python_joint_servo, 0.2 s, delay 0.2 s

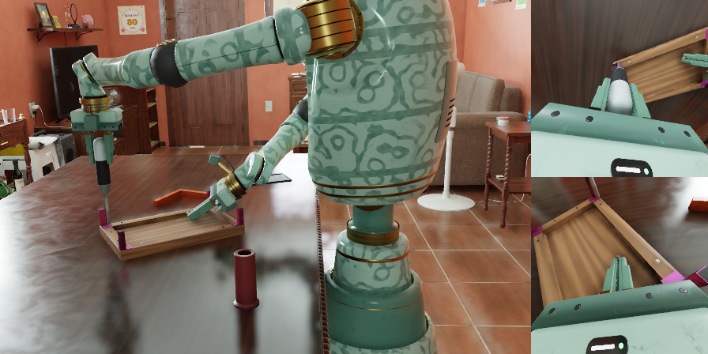R joints 44 12 -94 84 -4 -61 -78, 459 61 25, 74 37 -56, 45 -89 0, 2. L joints 82 12 -75 36 106 -103 -17, 635 185 196, 1 -2 -100, -95 -30 0, 32. Torso joints 370. Base. Camera -227 1250 483, 36 -90 -26, -93 -37 -3
right.servo_j([0.773, 0.212, -1.648, 1.469, -0.073, -1.057, -1.369])
right.gripper.move(0.002)
left.servo_j([1.439, 0.205, -1.307, 0.629, 1.849, -1.805, -0.298])
left.gripper.move(0.032)
torso.move(0.370)
base.move(0.000, 0.000, 0.000)

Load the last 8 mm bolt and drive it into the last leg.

right.servo_j([0.777, 0.209, -1.651, 1.458, -0.058, -1.047, -1.376])
right.gripper.move(0.000)
left.servo_j([1.432, 0.197, -1.306, 0.606, 1.845, -1.792, -0.319])
left.gripper.move(0.023)
